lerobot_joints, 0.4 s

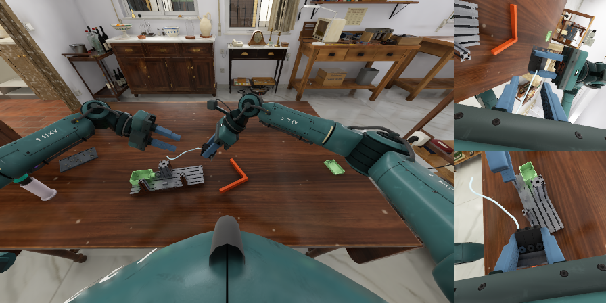R joints 74 20 -76 84 -80 63 -32, 481 68 195, -9 66 -75, 99 0 -11, 35. L joints 59 59 -60 94 -49 67 25, 471 169 237, -1 -88 -48, 11 -48 87, 37. Torso joints 390. Base. Head 0 45. Camera 111 0 560, 71 0 -71, 0 -100 0
{"right_j1.pos": 73.5, "right_j2.pos": 20.4, "right_j3.pos": -76.1, "right_j4.pos": 83.8, "right_j5.pos": -79.8, "right_j6.pos": 63.4, "right_j7.pos": -32.0, "right_grip.pos": 32, "left_j1.pos": 59.0, "left_j2.pos": 58.9, "left_j3.pos": -59.9, "left_j4.pos": 93.5, "left_j5.pos": -48.5, "left_j6.pos": 66.7, "left_j7.pos": 25.3, "left_grip.pos": 33, "t1.pos": 389.6, "forward.pos": 0.0, "left.pos": 0.0, "turn_left.pos": 0.0, "pan.pos": 0.0, "tilt.pos": 45.1}

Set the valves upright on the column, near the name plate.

{"right_j1.pos": 73.7, "right_j2.pos": 16.1, "right_j3.pos": -75.5, "right_j4.pos": 82.4, "right_j5.pos": -79.4, "right_j6.pos": 62.3, "right_j7.pos": -31.8, "right_grip.pos": 23, "left_j1.pos": 59.0, "left_j2.pos": 58.9, "left_j3.pos": -60.0, "left_j4.pos": 93.6, "left_j5.pos": -48.5, "left_j6.pos": 66.7, "left_j7.pos": 25.4, "left_grip.pos": 33, "t1.pos": 389.6, "forward.pos": 0.0, "left.pos": 0.2, "turn_left.pos": 0.0, "pan.pos": 0.0, "tilt.pos": 45.1}
